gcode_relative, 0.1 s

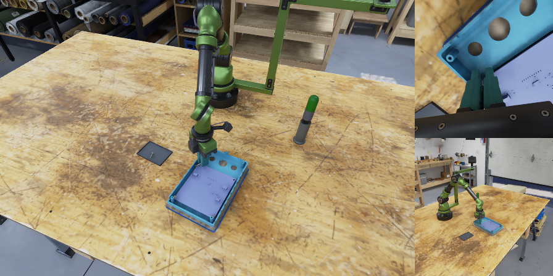R 416 82 800, 0 -1 -100, 58 81 -1, 9. Camera 924 304 1481, -65 -26 -72, -36 93 -2

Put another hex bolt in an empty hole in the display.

G91 G1 X0.0 Y0.0 Z-0.5 A0.0 B0.0 C0.0 S11.5
